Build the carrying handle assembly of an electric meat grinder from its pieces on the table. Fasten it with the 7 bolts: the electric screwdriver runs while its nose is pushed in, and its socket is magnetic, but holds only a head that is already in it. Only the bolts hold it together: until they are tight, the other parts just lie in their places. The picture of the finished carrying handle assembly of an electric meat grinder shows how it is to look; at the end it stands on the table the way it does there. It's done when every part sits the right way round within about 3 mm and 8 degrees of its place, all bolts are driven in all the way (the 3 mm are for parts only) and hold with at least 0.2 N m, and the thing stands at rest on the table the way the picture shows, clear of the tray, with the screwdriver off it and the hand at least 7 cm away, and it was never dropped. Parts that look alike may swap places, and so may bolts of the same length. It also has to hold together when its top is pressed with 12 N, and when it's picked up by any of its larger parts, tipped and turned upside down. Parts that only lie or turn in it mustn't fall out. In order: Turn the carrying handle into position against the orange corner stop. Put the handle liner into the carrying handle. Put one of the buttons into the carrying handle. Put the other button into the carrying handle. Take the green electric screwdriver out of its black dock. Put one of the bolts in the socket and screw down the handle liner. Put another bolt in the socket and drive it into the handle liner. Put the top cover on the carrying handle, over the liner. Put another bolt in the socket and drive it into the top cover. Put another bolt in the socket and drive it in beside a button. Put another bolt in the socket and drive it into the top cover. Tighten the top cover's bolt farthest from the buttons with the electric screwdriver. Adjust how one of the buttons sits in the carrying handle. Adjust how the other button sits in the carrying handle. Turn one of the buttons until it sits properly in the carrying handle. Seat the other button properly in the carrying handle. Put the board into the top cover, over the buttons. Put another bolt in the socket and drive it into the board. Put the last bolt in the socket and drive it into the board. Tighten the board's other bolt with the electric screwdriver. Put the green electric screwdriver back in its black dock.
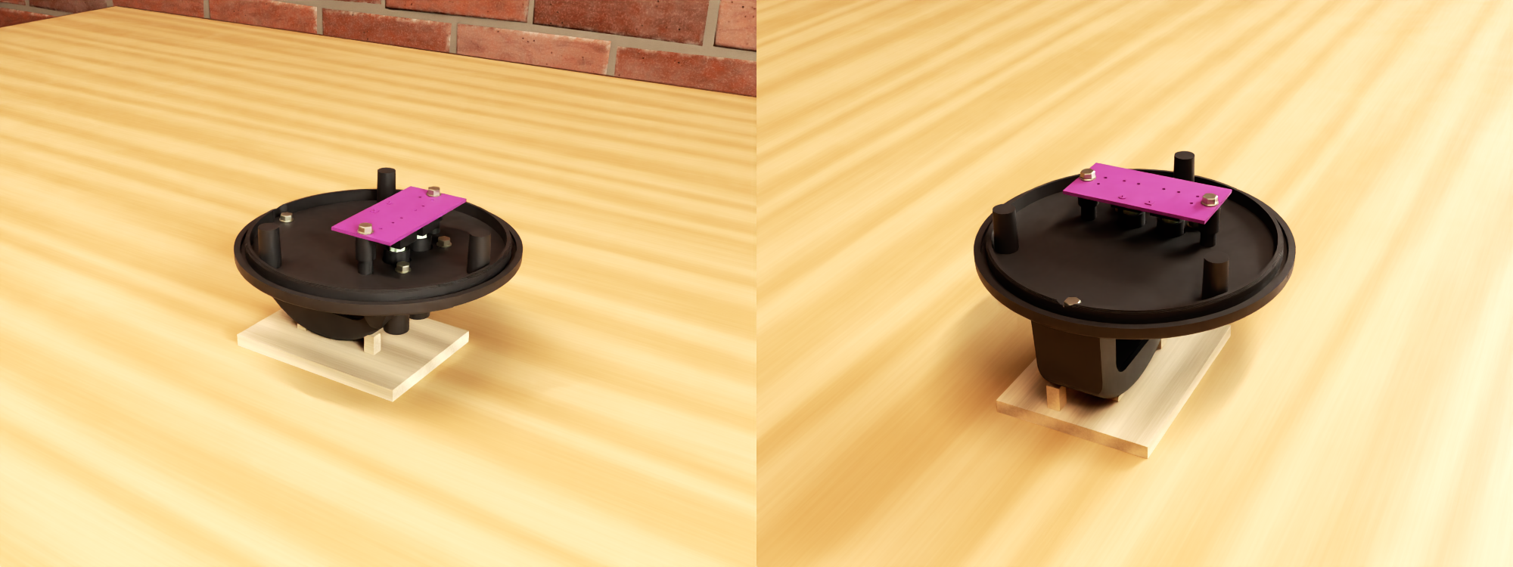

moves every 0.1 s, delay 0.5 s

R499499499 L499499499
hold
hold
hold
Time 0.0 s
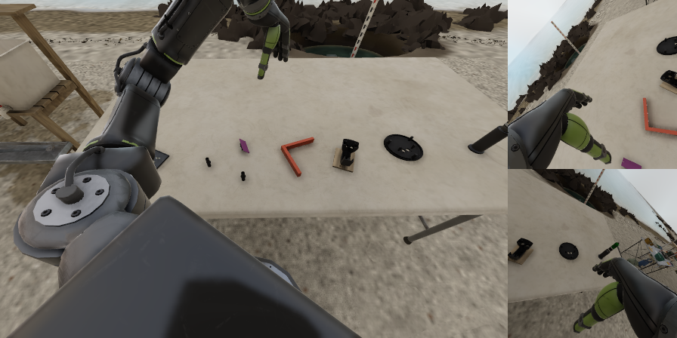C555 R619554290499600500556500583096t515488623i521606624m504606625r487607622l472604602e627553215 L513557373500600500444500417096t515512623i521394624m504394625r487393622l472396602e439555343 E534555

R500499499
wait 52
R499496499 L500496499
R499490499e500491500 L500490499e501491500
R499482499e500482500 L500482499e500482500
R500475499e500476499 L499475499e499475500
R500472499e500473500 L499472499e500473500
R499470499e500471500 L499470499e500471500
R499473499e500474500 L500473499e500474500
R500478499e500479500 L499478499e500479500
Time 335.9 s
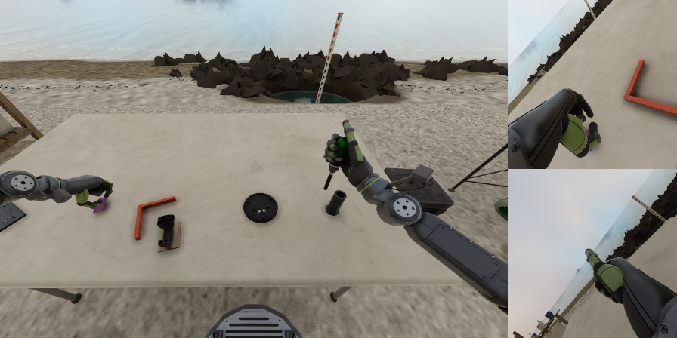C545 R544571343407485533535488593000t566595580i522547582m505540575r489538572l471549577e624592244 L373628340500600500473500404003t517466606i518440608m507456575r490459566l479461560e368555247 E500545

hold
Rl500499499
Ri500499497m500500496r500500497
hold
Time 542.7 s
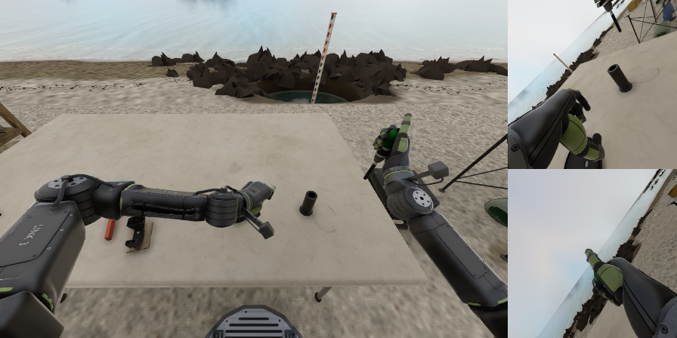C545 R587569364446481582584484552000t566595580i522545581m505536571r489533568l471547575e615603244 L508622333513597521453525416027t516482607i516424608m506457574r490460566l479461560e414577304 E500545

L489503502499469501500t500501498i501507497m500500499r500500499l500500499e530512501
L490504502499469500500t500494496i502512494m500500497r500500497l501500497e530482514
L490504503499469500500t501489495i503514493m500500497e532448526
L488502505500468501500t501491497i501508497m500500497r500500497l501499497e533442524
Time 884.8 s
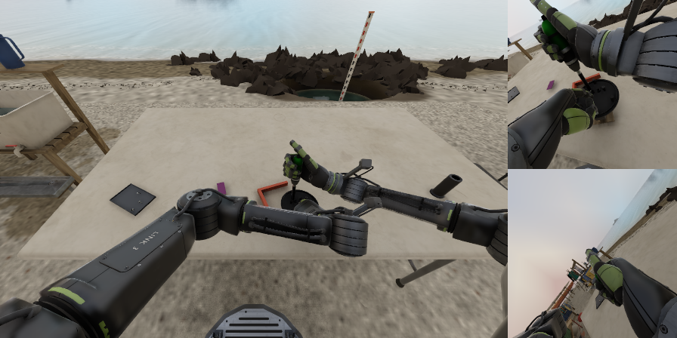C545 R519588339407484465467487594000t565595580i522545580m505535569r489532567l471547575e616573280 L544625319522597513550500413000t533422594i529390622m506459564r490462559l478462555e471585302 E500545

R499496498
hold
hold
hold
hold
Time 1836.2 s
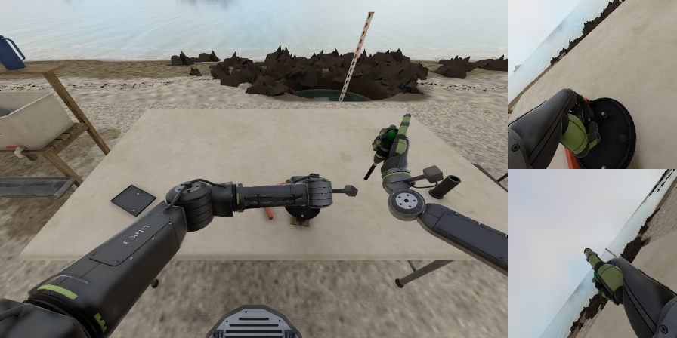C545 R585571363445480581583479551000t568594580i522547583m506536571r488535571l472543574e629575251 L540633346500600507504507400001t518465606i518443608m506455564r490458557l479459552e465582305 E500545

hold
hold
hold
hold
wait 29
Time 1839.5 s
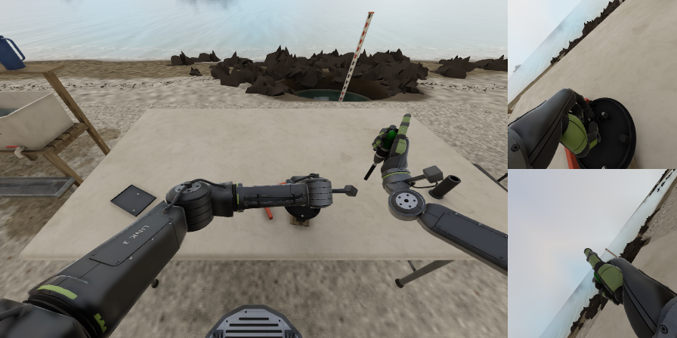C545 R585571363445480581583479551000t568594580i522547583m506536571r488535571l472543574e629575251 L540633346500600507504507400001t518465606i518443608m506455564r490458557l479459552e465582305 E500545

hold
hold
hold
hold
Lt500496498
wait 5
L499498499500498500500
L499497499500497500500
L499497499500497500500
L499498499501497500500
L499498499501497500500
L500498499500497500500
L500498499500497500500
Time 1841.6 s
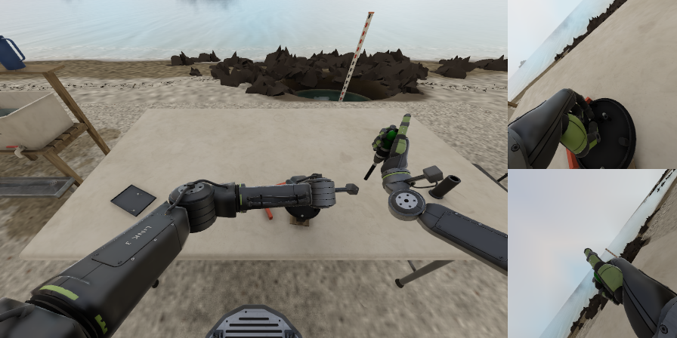C545 R585571363445480581583479551000t568594580i522547583m506536571r488535571l472543574e629575251 L540632346499600507511507401001t517465606i518443608m506455564r490458557l479459552e467582305 E500545

hold
hold
hold
hold
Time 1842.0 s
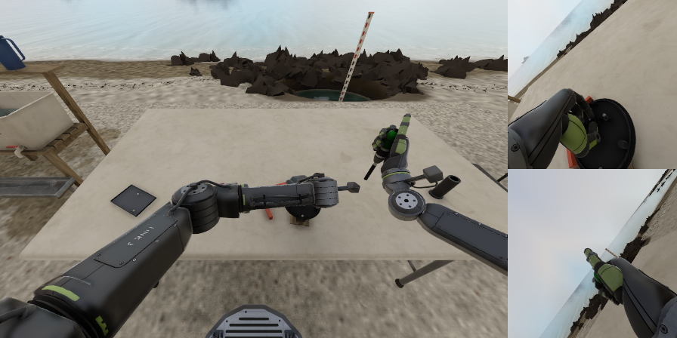C545 R585571363445480581583479551000t568594580i522547583m506536571r488535571l472543574e629575251 L541632346499600506515507401001t517465606i518443608m506455564r490458557l479459552e469582304 E500545

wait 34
L499498499500499500500
L499498499500498500500
L499498499500497499500
L499499499501497499500
L499499499501497500500
L499499499500497500500
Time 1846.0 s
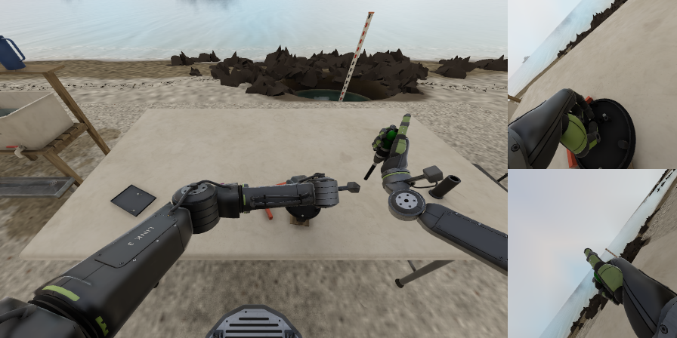C545 R585571363445480581583479551000t568594580i522547583m506536571r488535571l472543574e629575251 L541632346498600506515507401001t517465606i518443608m506455564r490458557l479459552e469582304 E500545

L499498499500497500500
L499498499500497500500
L499498499500497500500
L499499499500497500500
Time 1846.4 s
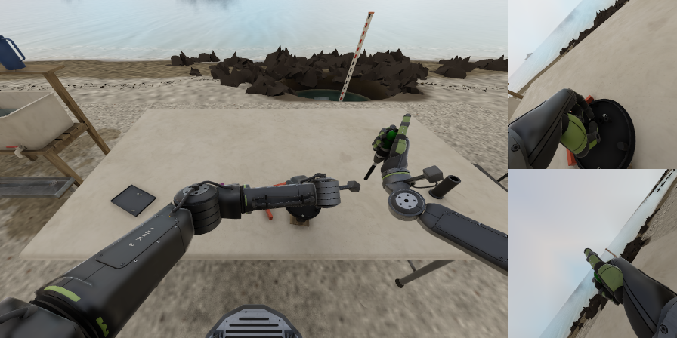C545 R585571363445480581583479551000t568594580i522547583m506536571r488535571l472543574e629575251 L541632346499600507520507402001t517465606i518443608m506455564r490458557l479459552e470582303 E500545

L498499499500497500500
L498498499
hold
hold
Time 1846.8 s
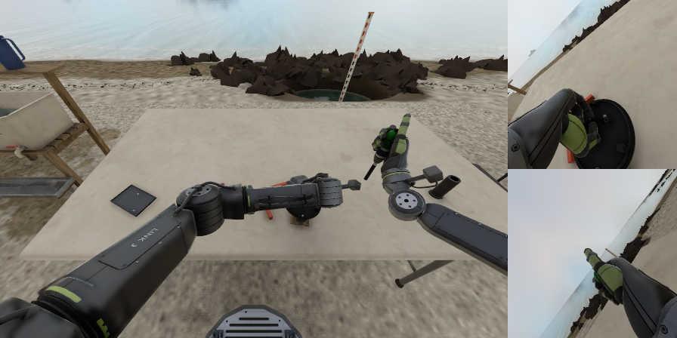C545 R585571363445480581583479551000t568594580i522547583m506536571r488535571l472543574e629575251 L541632347498600506524507403001t517465606i518443608m506455564r490458557l479459552e471582303 E500545

hold
hold
hold
hold
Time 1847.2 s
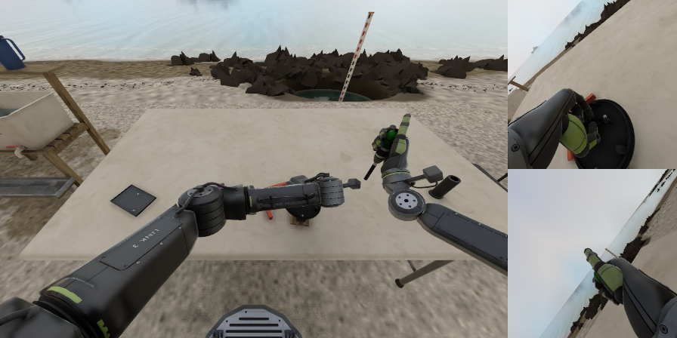C545 R585571363445480581583479551000t568594580i522547583m506536571r488535571l472543574e629575251 L540632346498600506527507404001t517465606i518443608m506455564r490458557l479459552e472582303 E500545

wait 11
Lt501496498
hold
hold
hold
hold
hold
hold
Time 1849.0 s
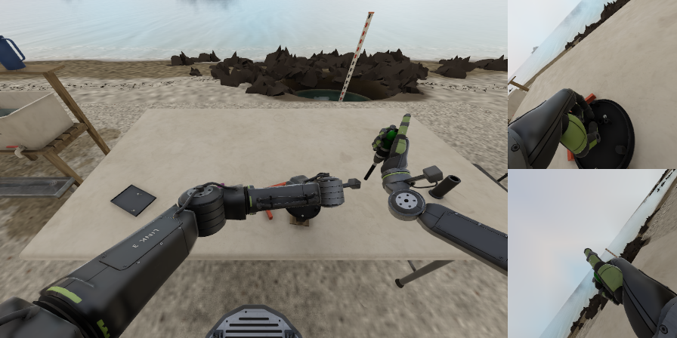C545 R585571363445480581583479551000t568594580i522547583m506536571r488535571l472543574e629575251 L540632347498600506527507404001t517465606i518443608m506455564r490458557l479459552e472582303 E500545

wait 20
L499499499500498500500
L499499499500497500500
L500498499500497500500
L500498499501497500500
L499498498501497500500
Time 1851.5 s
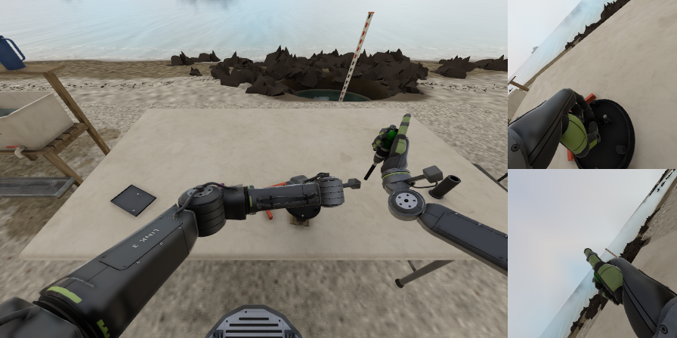C545 R585571363445480581583479551000t568594580i522547583m506536571r488535571l472543574e629575251 L540632347498600506527507404001t517465606i518443608m506455564r490458557l479459552e472582303 E500545

L499498498500497500500
L499498499500497499500
L499499499500497499500
L498499499500497500500
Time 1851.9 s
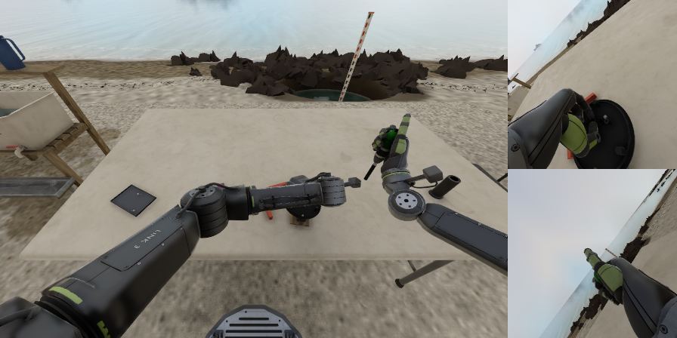C545 R585571363445480581583479551000t568594580i522547583m506536571r488535571l472543574e629575251 L541632347497600507531507405001t517465606i518443608m506455564r490458557l479459552e474582302 E500545

L499498498500497500500
hold
L499499499500500500500
L499499499
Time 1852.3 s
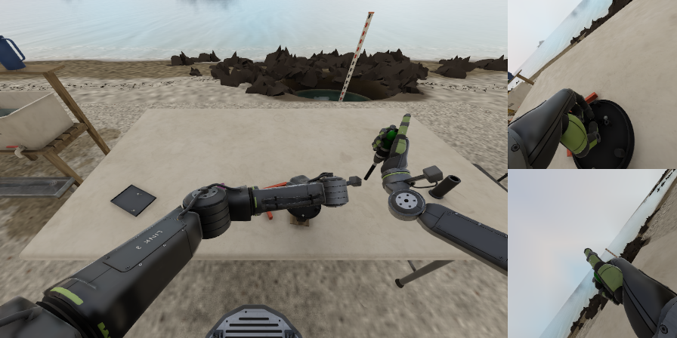C545 R585571363445480581583479551000t568594580i522547583m506536571r488535571l472543574e629575251 L540632347498600506535507407001t517465606i518443608m506455564r490458557l479459552e475582301 E500545

hold
hold
hold
hold
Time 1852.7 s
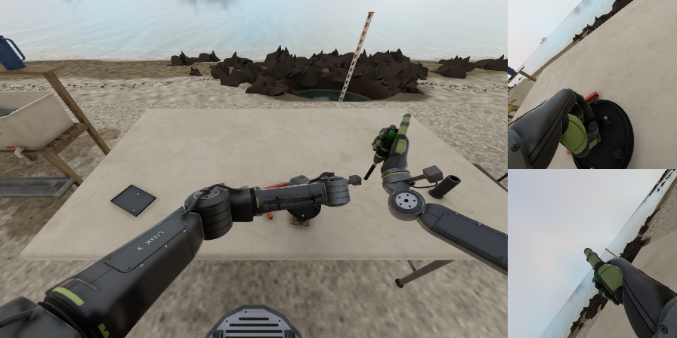C545 R585571363445480581583479551000t568594580i522547583m506536571r488535571l472543574e628575251 L540632346497600506537507408001t518465606i518443608m506455564r490458557l479459552e476582301 E500545

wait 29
Li501504498
hold
hold
hold
hold
hold
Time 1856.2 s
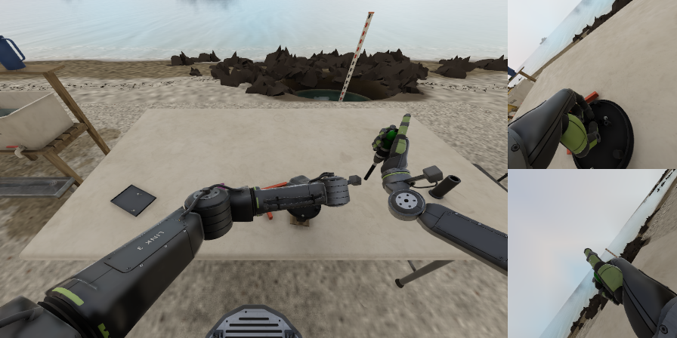C545 R585571363445480581583479551000t568594580i522547583m506536571r488535571l472543574e629575251 L540632346497600506537507407001t518465606i518443608m506455564r490458557l479459552e476582301 E500545

hold
hold
L500498498
L500498497
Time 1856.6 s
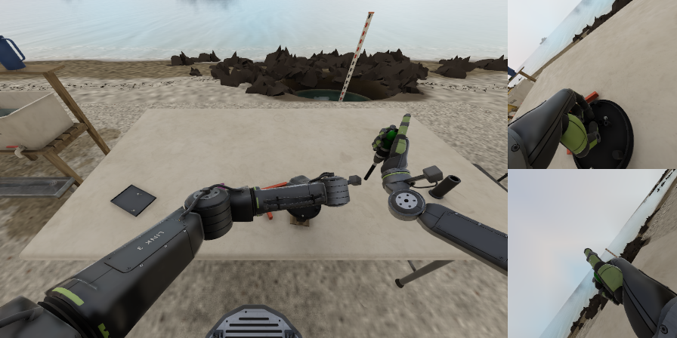C545 R585571363445480581583479551000t568594580i522547583m506536571r488535571l472543574e629575251 L540632346497600506537507407001t518465606i519443608m506455564r490458557l479459552e476582301 E500545

hold
hold
hold
hold
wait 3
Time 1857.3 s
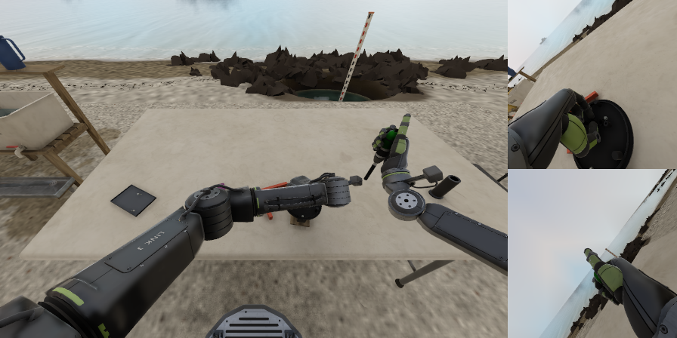C545 R585571363445480581583479551000t568594580i522547583m506536571r488535571l472543574e629575251 L541632346497600506537507407001t518465606i519443608m506455564r490458557l479459552e476582301 E500545

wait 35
L498499499
L498499500
hold
L499498500
L499498500
hold
L499498500
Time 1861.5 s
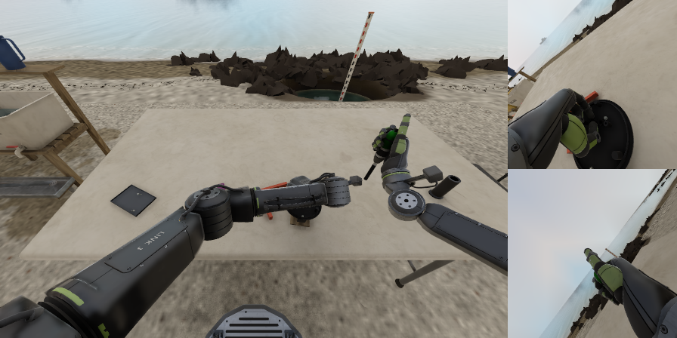C545 R585571363445480581583479551000t568594580i522547583m506536571r488535571l472543574e629575251 L540632346497600506537507407001t518465606i519443608m506455564r490458557l479459552e476583301 E500545

hold
hold
hold
hold
hold
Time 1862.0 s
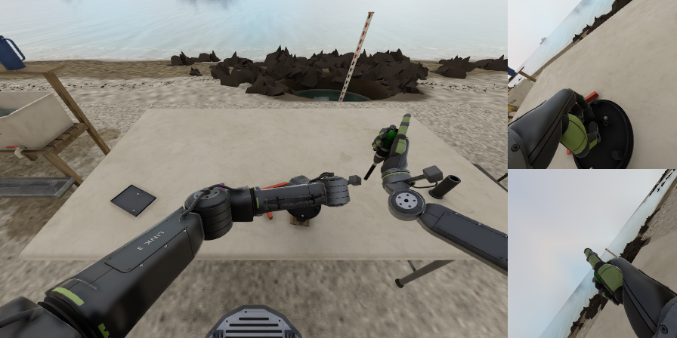C545 R585571363445480581583479551000t568594580i522547583m506536571r488535571l472543574e628575251 L540632347497600506537507407001t518465606i519443608m506455564r490458557l479459552e476582301 E500545

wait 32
Lt501496497
hold
hold
hold
hold
hold
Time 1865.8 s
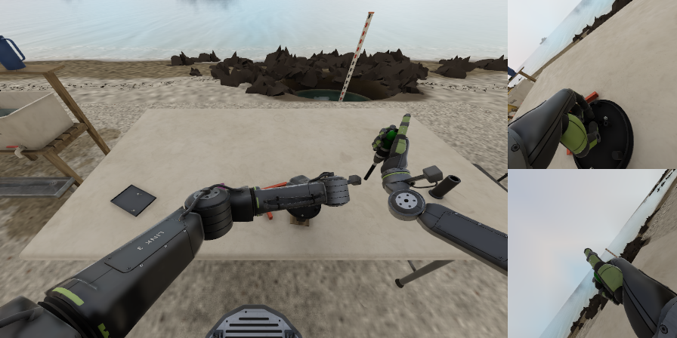C545 R585571363445480581583479551000t568594580i522547583m506536571r488535571l472543574e628575251 L540632347497600506537507407001t518465606i519443608m506455564r490458557l479459552e476582301 E500545

L499499499t500496498
hold
L499500498
hold
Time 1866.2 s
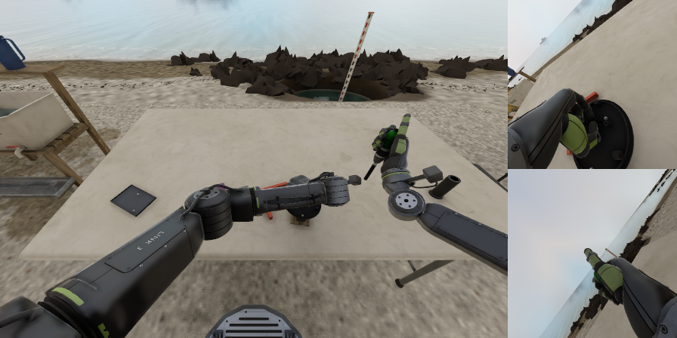C545 R585571363445480581583479551000t568594580i522547583m506536571r488535571l472543574e629575251 L540632347497600506537507407001t518465606i519443608m506455564r490458557l479459552e476582301 E500545

L499500499
hold
hold
hold
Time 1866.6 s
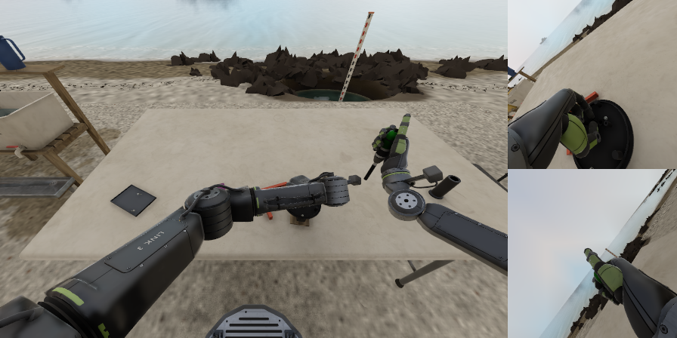C545 R585571363445480581583479551000t568594580i522547583m506536571r488535571l472543574e629575251 L540633347497600506537507407001t518465606i519443608m506455564r490458557l479459552e476583301 E500545

hold
hold
hold
hold
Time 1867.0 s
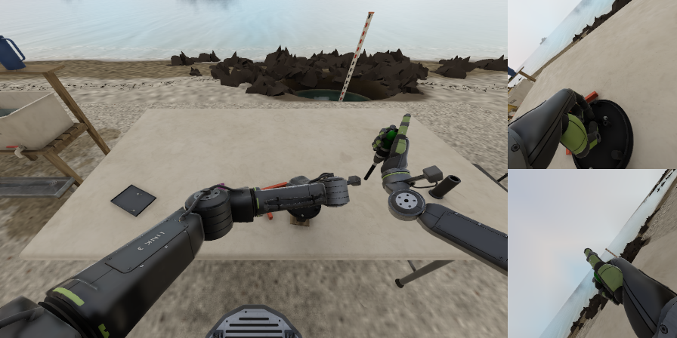C545 R585571363445480581583479551000t568594580i522547583m506536571r488535571l472543574e629575251 L540633347497600506537507407001t518465606i519443608m506455564r490458557l479459552e476583301 E500545

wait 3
Lt500498499i500502499
Lt500499500i500501500
Lt500502500i500498500
Lt500504500i500496500
Li500495500m500500501
Lt500501501m500501505r500500503l500501502
Lm500501507r500500504l501503503
Lm500501507r500500504l500501505
Li499500500m500500505r500502505
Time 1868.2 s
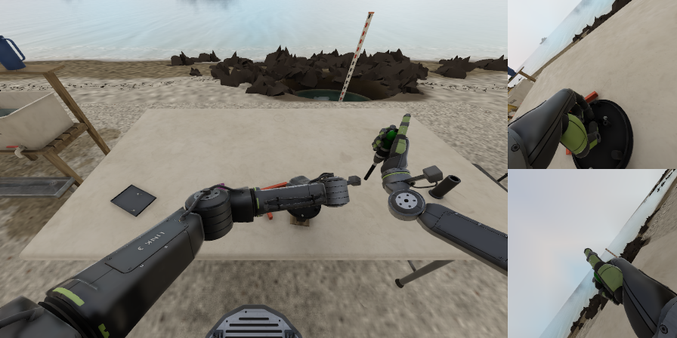C545 R585571363445480581583479551000t568594580i522547583m506536571r488535571l472543574e629575251 L540633347497600506537507407002t518466606i519442608m506455564r490458557l479459552e476583301 E500545

Ll500500503
Lr500502503l500500502
Lm500500501r500500502l500500502
hold
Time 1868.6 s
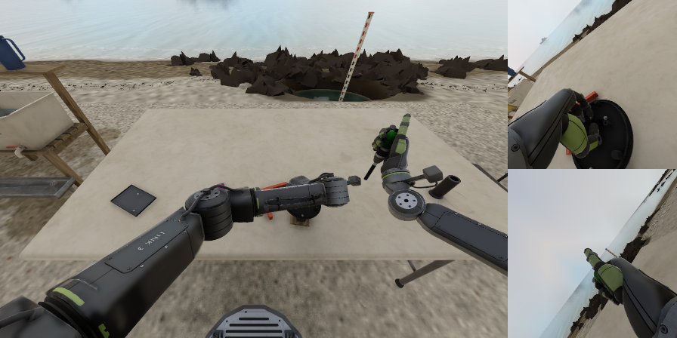C545 R585571363445480581583479551000t568594580i522547583m506536571r488535571l472543574e629575251 L540633347497600506537507407005t518468607i519438608m506456570r490458561l479461555e476583301 E500545

Lr500500501
hold
hold
hold
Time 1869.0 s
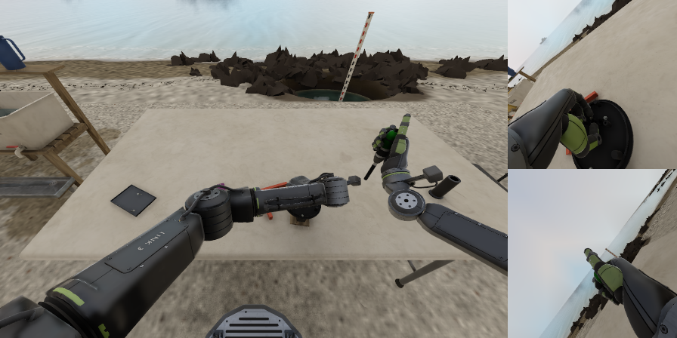C545 R585571363445480581583479551000t568594580i522547583m506536571r488535571l472543574e629575251 L540633347497600506537507407005t518468607i518438608m506457574r490460566l478461559e476583301 E500545

L499497498
L499496498500501500500
L499495499500506500500
L499496499500511500500e489496507
L498498499500515500500
L498499500500517500500
L498499500500515500500
L499499499500512499500
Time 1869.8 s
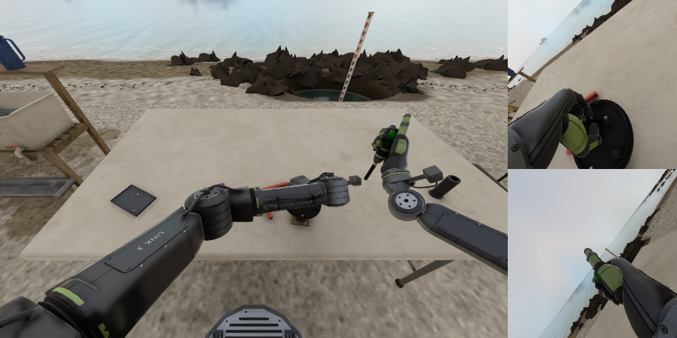C545 R585571363445480581583479551000t568594580i522547583m506536571r488535571l472543574e628575251 L541632346497600506534507406005t518468607i518438608m506457574r490460566l478461559e475582301 E500545

L500499499500507499500
hold
hold
hold
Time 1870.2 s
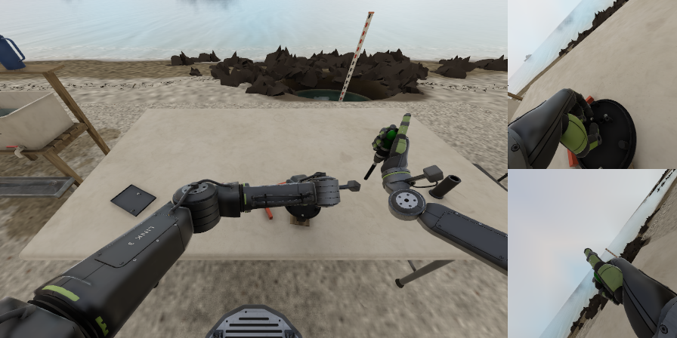C545 R585571363445480581583478551000t568594580i522547583m506536571r488535571l472543574e629575251 L540632347499600507512507401005t518468607i518438608m506457574r490460566l478461559e467582305 E500545

hold
hold
hold
hold
hold
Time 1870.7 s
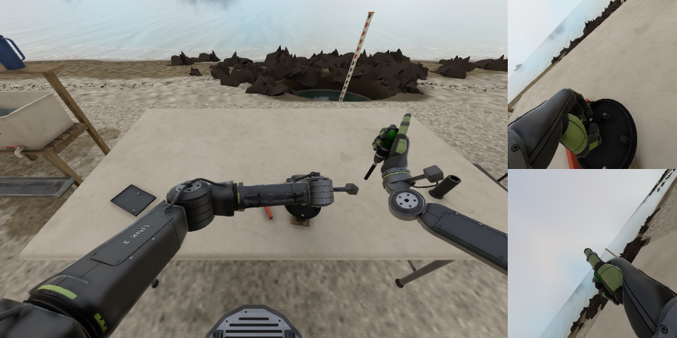C545 R585571363445480581583479551000t568594580i522547583m506536571r488535571l472543574e629575251 L541632347500600507506507400005t518468607i518438608m506457574r490460566l478461559e466582305 E500545

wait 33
L499499498
hold
L499500499
L499501499
hold
L499500499
L499500499
L499500499
hold
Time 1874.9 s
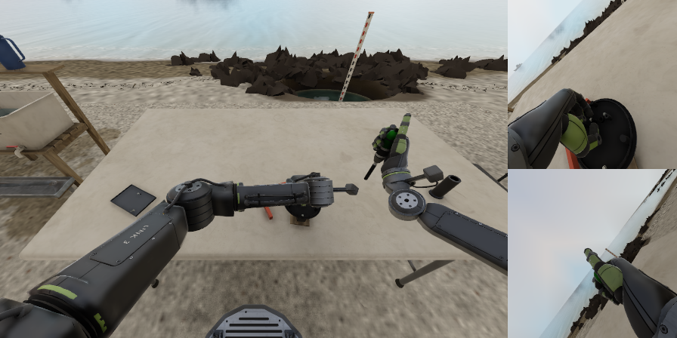C545 R585571363445480581583479551000t568594580i522547583m506536571r488535571l472543574e629575251 L541632347500600507506507400005t518468607i518438608m506457574r490460566l478461559e466582305 E500545

hold
hold
hold
hold
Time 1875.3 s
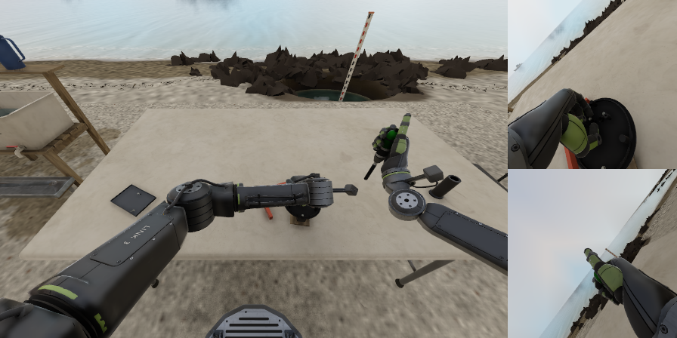C545 R585571363445480581583479551000t568594580i522547583m506536571r488535571l472543574e629575251 L541633347500600507506507400005t518468607i518438608m506457574r490460566l478461559e466582305 E500545

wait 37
L500499499
hold
L499500499
L499500500
L499499500
hold
hold
hold
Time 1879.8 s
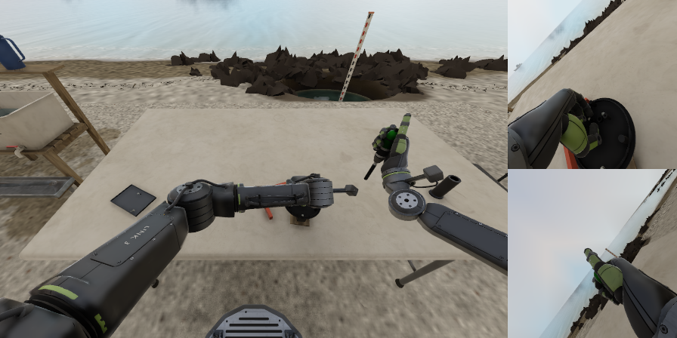C545 R585571363445480581583479551000t568594580i522547583m506536571r488535571l472543574e629575251 L541633347500600507506507400005t518468607i518438608m506457574r490460566l478461559e466582305 E500545

hold
hold
hold
hold
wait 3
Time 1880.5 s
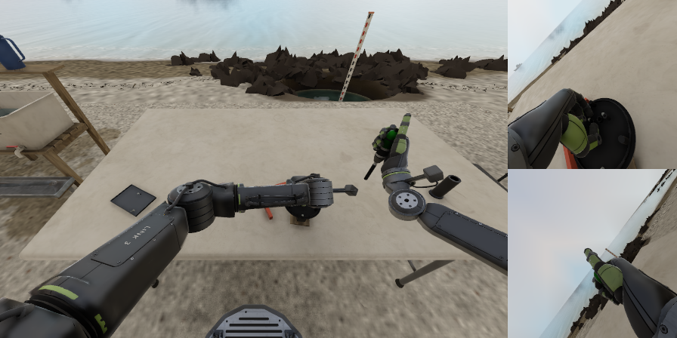C545 R585571363445480581583479551000t568594580i522547583m506536571r488535571l472543574e629575251 L541633347500600507506507400005t518468607i518438608m506457574r490460566l478461559e466582305 E500545

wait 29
Lt500495500i501505500
Li501506500
hold
Lt500503499i501506499
Lt500501498i500502498r500500499
L499499499t500497497i500503497m500500497r500500497l501500498
Li500502498
Lm500500497r500500497l501500497
Li501504499m500500497r500500497
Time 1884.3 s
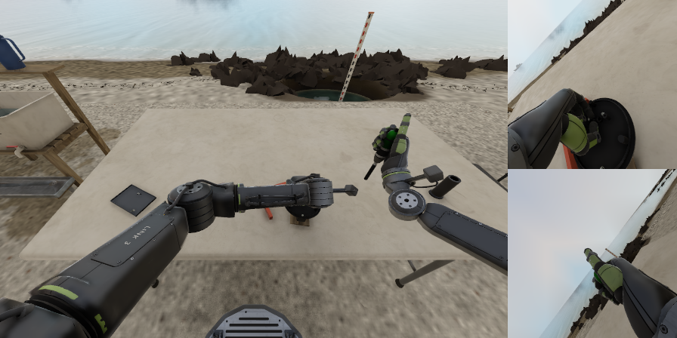C545 R585571363445480581583478551000t568594580i522547583m506536571r488535571l472543574e629575251 L541633347500600507506507400000t518465607i519443609m506457574r490460566l478461559e466582305 E500545

Lm500500497r500500497l500500498
Lm500500497r500500497l500500498
Lm500500497r500500497l500500498
Lm500500497r500499498l500499498
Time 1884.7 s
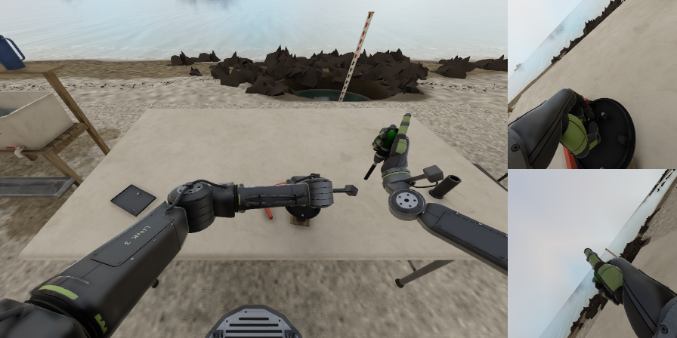C545 R585571363445480581583479551000t568594580i522547583m506536571r488535571l472543574e629575251 L541633347500600507506507400001t518466606i519444608m506457571r490460563l479461557e466582305 E500545

hold
Lm500499498r500499499l500499499
Lr499499499l500499499
hold
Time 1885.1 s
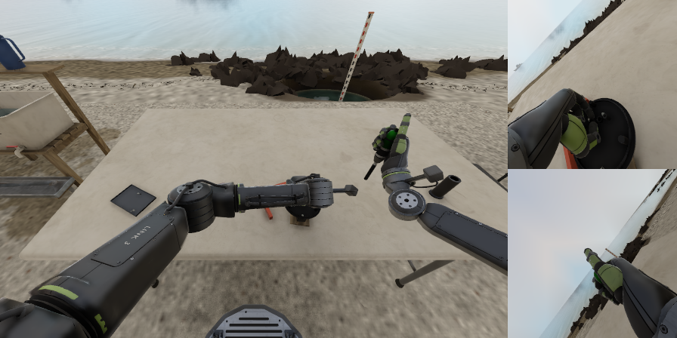C545 R585571363445480581583479551000t568594580i522547583m506536571r488535571l472543574e629575251 L541633347500600507506507400000t518466606i519444608m506456567r490460560l479461555e466582305 E500545

L499498499r500499499
Lr500499499
L499497499
L499497499
L499497499
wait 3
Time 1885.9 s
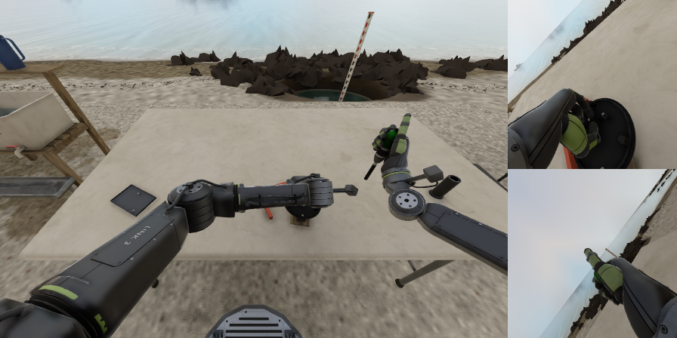C545 R585571363445480581583479551000t568594580i522547583m506536571r488535571l472543574e629575251 L541633347500600507506507400001t518466606i519444608m506455564r490458557l478459553e466582305 E500545

hold
Lt501497499
Li500503498
Lt501495498i500505497
